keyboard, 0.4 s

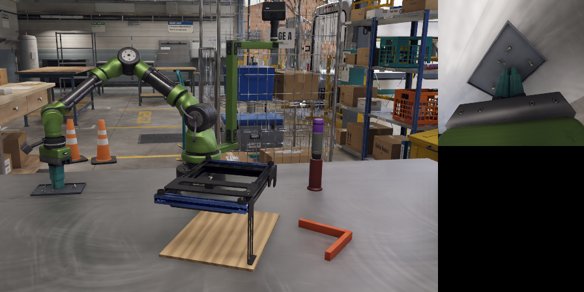R -510 416 1266, 0 100 0, -85 0 52, 6. Camera 431, 0 22 97, 100 0 0

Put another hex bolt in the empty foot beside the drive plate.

> a1 r26 x6
